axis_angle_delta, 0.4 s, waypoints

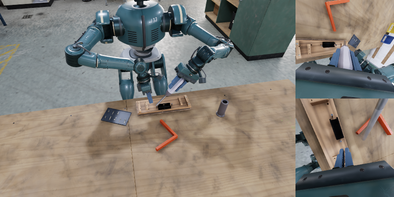R 424 -12 90, 24 21 -95, 97 -9 22, 4. L 481 93 216, 0 -60 -80, 0 -80 60, 29. Base. Camera 1138 -128 819, -70 10 -70, 16 99 -2

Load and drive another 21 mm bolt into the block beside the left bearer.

right position: 2.7 -7.0 -0.8; rotation: -0.34 0.03 0.94 31.0; gripper: 0.8
left position: -0.1 0.0 0.1; rotation: -0.71 -0.09 0.69 0.4; gripper: 0.0
base: 0.0 0.0 0.0
